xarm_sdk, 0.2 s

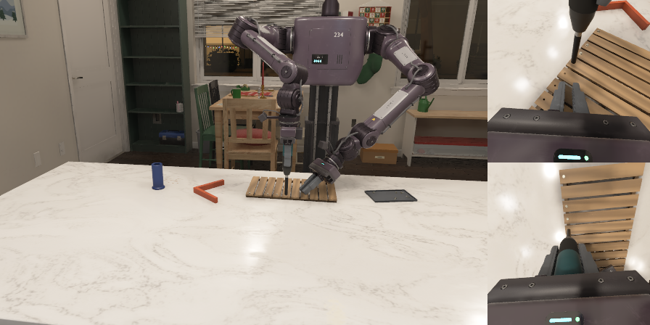R 548 -133 899, 0 0 -100, -100 0 0, 33. L 519 -72 789, 39 -67 -63, -87 -50 0, 12. Base. Camera 1772 -85 1273, -94 -15 -30, -16 99 0
right.set_servo_cartesian([547.7, -132.8, 898.9, 179.7, 0.2, -90.1])
right.set_gripper_position(256)
left.set_servo_cartesian([519.1, -71.8, 788.5, 179.9, -51.0, -60.1])
left.set_gripper_position(91)
base.move(0.0, 0.0, 0.0)

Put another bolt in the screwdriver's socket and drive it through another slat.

right.set_servo_cartesian([548.6, -132.6, 893.2, 180.1, 0.2, -90.1])
right.set_gripper_position(0)
left.set_servo_cartesian([518.5, -70.8, 783.2, 180.0, -50.3, -60.2])
base.move(0.0, -0.2, 0.0)
